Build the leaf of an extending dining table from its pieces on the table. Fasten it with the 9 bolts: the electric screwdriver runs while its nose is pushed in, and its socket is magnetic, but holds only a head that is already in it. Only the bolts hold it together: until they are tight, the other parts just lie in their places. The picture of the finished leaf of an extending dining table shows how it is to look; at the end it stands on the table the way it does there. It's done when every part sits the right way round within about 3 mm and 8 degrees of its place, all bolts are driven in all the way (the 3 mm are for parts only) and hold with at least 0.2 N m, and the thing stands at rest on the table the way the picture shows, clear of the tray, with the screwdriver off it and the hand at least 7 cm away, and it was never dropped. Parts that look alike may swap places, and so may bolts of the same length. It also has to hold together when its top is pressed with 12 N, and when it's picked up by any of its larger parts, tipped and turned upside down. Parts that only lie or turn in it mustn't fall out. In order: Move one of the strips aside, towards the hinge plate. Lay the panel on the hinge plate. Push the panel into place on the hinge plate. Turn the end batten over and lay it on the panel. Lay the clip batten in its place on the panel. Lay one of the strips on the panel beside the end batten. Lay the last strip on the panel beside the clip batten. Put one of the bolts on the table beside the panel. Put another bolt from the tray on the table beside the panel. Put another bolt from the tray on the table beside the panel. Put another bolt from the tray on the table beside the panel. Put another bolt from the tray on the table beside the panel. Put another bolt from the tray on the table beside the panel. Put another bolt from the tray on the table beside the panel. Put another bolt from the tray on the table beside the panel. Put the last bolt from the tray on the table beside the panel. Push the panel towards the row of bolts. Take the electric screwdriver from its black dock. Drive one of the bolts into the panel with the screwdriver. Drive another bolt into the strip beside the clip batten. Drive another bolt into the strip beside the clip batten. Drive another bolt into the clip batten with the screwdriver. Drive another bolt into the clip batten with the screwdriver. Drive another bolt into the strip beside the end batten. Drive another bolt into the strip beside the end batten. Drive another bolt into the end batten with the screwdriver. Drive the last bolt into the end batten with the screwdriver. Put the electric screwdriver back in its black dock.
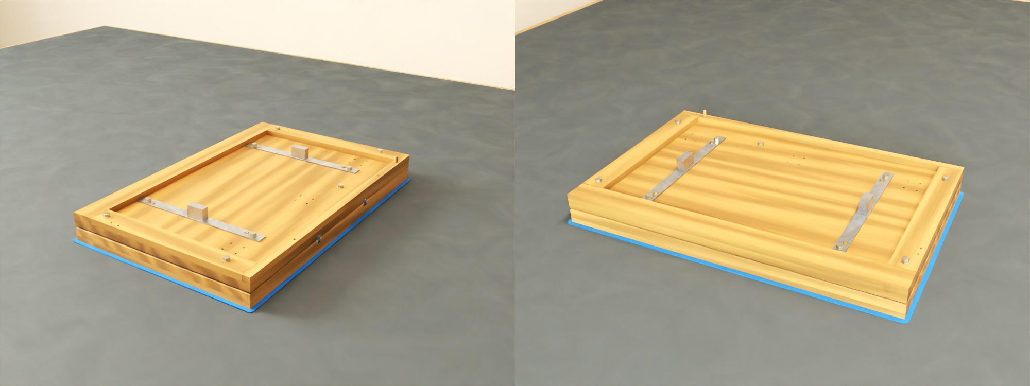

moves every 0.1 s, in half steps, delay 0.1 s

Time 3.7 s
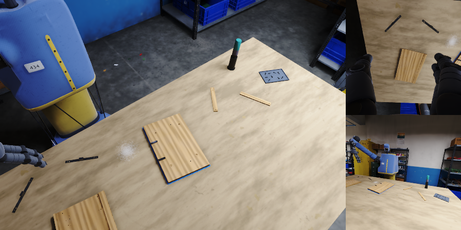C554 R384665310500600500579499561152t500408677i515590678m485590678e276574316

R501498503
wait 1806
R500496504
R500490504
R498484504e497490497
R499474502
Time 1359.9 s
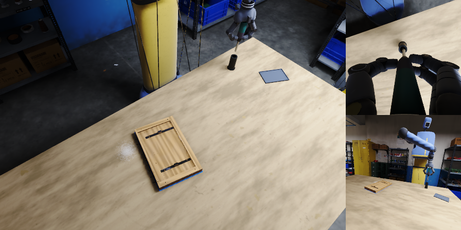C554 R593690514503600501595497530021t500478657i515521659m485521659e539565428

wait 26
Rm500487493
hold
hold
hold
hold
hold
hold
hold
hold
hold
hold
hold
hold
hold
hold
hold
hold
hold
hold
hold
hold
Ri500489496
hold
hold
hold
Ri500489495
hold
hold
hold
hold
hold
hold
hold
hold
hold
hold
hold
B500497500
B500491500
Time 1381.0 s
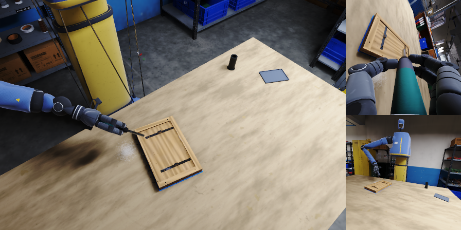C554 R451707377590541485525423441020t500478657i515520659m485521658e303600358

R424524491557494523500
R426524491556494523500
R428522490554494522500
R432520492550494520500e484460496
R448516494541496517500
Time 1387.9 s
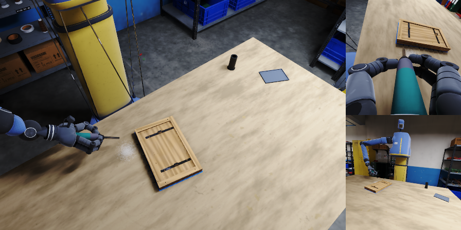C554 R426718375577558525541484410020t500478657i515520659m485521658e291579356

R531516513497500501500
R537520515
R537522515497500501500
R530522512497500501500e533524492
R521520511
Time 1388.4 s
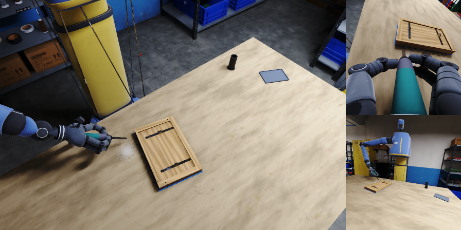C554 R434724378577559524541483410020t500478657i515520659m485521658e300587354

R510516506498500499500
R502514505
R499508502
R501504503
R501500503
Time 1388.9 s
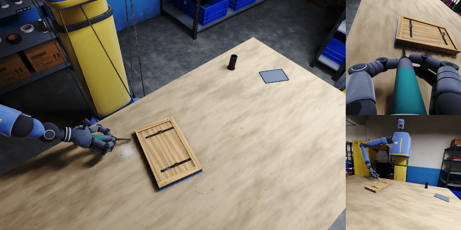C554 R436728379578558524541482411020t500478657i515520659m485521658e302590354

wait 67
Rt500515491
hold
hold
hold
hold
hold
hold
hold
hold
hold
hold
hold
hold
hold
hold
hold
hold
hold
hold
hold
R503496503
R507498505
R509498504
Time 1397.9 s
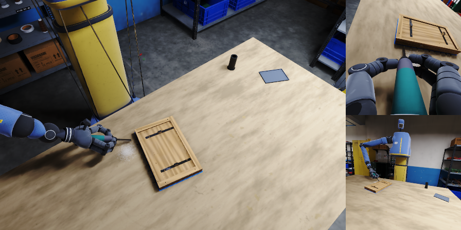C554 R437729379578558524541482411020t500478657i515520659m485521658e303590354

R509498504502500501500
R507498505
R503500503
R501500503
R499500502
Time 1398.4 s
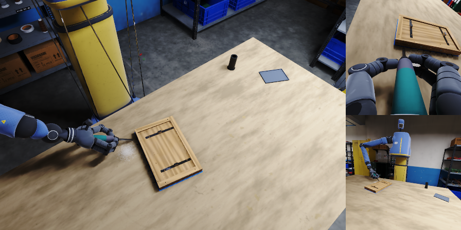C554 R439729379578558525541483410020t500478657i515520659m485521658e304591353

R499502502
R501504503
R499496502
R501492503
R501494503
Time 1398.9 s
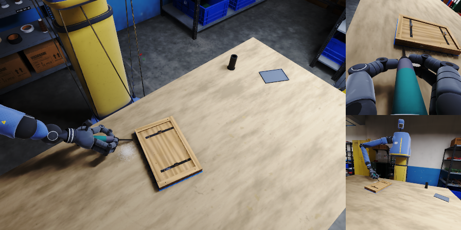C554 R438730379578558525541483410020t500478657i515520659m485521658e304592353

hold
hold
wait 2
R501494503
R504492506
R506492507
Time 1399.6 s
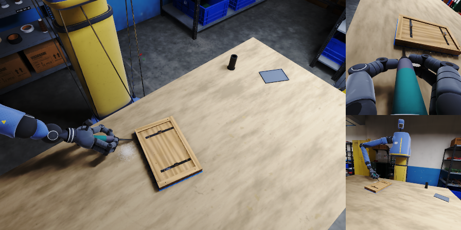C554 R439729379578558525541483410020t500478657i515520659m485521658e304592353

R507494505
R507496503
R507496505
R505496504
R505496504
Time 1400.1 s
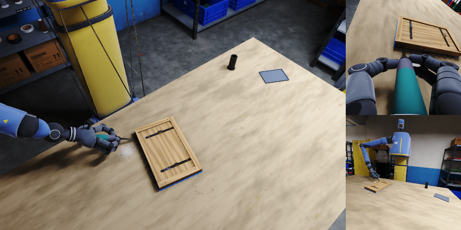C554 R440729380577558525541483410020t500478657i515520659m485521658e305592353

R505496504t500515492
R505496504
R505498504
hold
R503498503
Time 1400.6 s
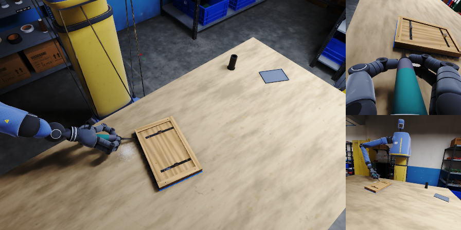C554 R441729380578558525541483410019t500479657i515520659m485521658e306592353

R505500504
R505500504507504503500
R505498504520514508500
R505498504507506503500
R505498504471480491500e509498495
R505498504466476488500
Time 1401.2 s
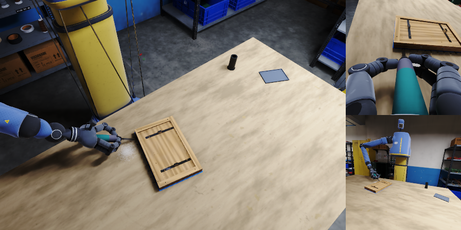C554 R441730380577558525539487409019t500479657i515520659m485521658e306593353

R505498504494496500500
R503500503516510504500
R501504503514508497500
R501506503508502490500
R500506504505500487500
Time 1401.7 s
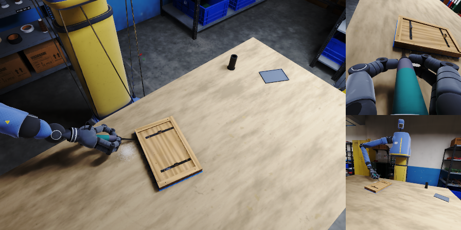C554 R441730380578557525541483410019t500479657i515520659m485521658e306594353

R500504504503500486500
R500504504503500488500
R500504504505500489500
R500506504504500491500
R500504504503500493500
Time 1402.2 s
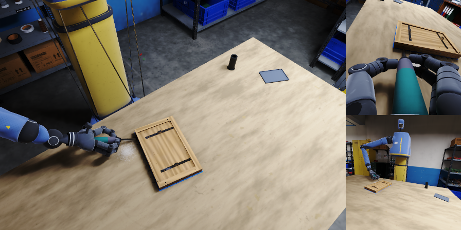C554 R440732380585546527539482410019t500479657i515520659m485521658e305599356

hold
hold
R498496504e503498497
R493494501
R486492498
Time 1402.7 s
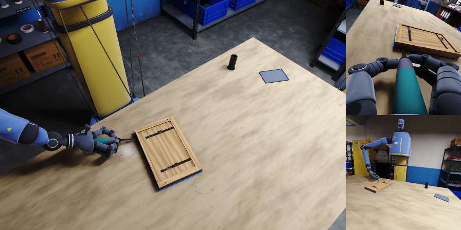C554 R440732380586543528538482409019t500479657i515520659m485521658e306600356

R478492495
R476494495
R483494495
R488496497
R494496498i500489495
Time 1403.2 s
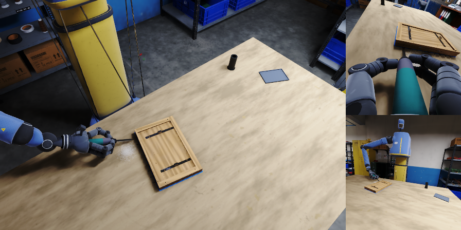C554 R435731378586543528539482409019t500479657i515520659m485521658e303598357

R497496501
hold
hold
hold
hold
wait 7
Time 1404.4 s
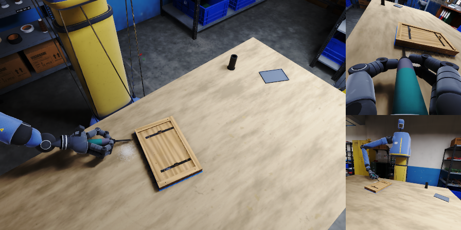C554 R435731378586543528539482409019t500479657i515520659m485521658e302598357

hold
hold
hold
hold
hold
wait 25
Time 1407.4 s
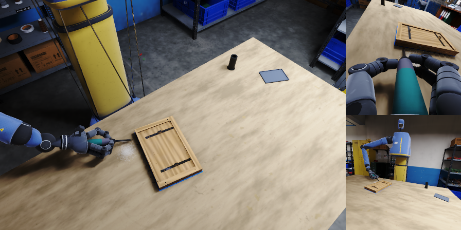C554 R435731378586543528539482409019t500479657i515520659m485521658e302598357

hold
hold
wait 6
R501492503497500501500
R504486502497498503500
R511470500495492511500
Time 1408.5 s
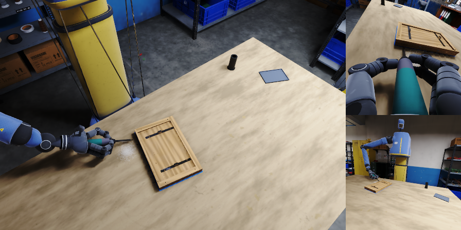C554 R435731378586544528539482410019t500479657i515520659m485521658e302597357

R519456497491486518500e511446472
R528444494488480525500e513440469
R533438494485474533500e513448473
R540436486481470536500e526458474
R547436476479470535500
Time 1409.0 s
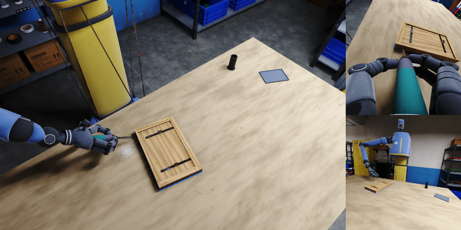C554 R440720377570562535556483419019t500479657i515520659m485521658e305584350

R561440462478468534500
R573446454476468533500
R581452449472470532500e638456442
R583458454470470531500
R585464457469470528500e663456454
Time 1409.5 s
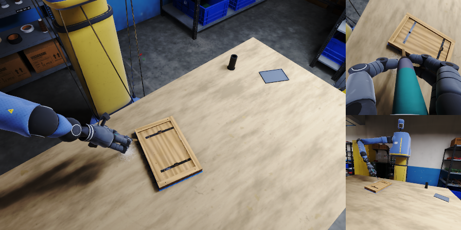C554 R456708365541585533579486440019t500479657i515520659m485521658e334574337

R585470461469470528500
R585480466465468527500
R585488472462468525500e683462490
R577498480460468525500m500488494
R569504485459468522500
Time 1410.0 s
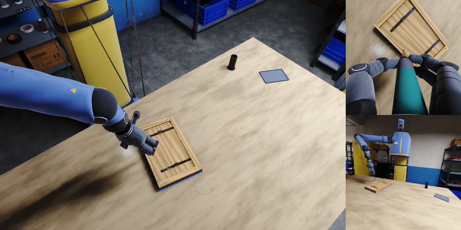C554 R475704356516597517593491464019t500479657i515520659m485521659e368566332

R549512492467474517500
R532512496478484511500
R513510499487492505500
R504506502
hold
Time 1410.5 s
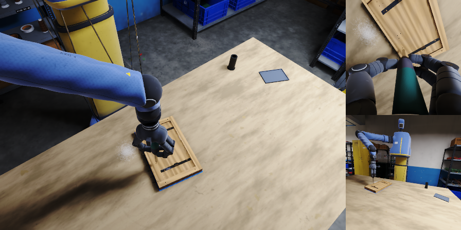C554 R486708353502600495599498484019t500479657i515520659m485521658e395563335

R503498503
hold
hold
hold
hold
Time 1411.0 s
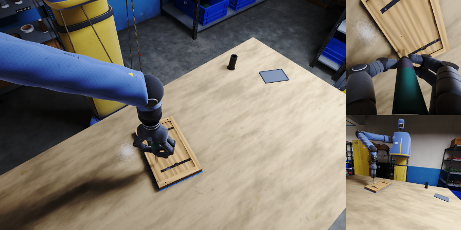C554 R486709353502600494599498485019t500479657i515520659m485521658e397564335

hold
hold
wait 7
Rt500514493
hold
hold
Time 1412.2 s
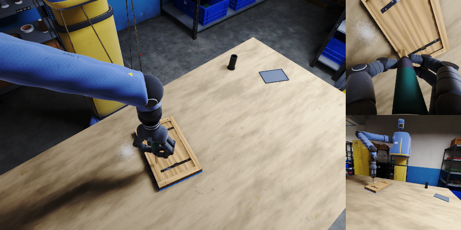C554 R486709353502600494599497484019t500479657i515520659m485521658e396564335

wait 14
R498496504
R496498505
R496500505
R497502507
R497504507e500504500
R498504506
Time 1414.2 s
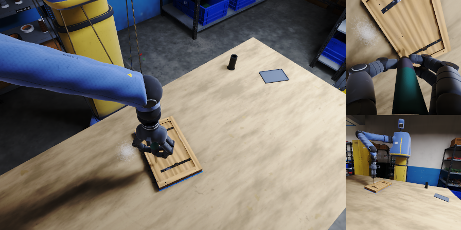C554 R485710353502600494599497484019t500479657i515520659m485521658e396564335

R499504502
R499504502
R499506502
R499494502
hold
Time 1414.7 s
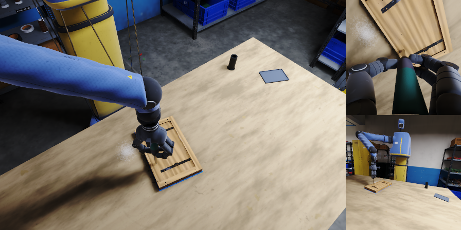C554 R485711353502600494599497484019t500479657i515520659m485521658e396565335

hold
hold
hold
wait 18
R502496505
R501498507
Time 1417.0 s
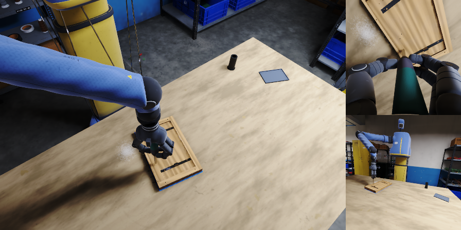C554 R485711353502600494599497484019t500479657i515520659m485521658e396565335

hold
hold
R502494501
hold
hold
R498496504
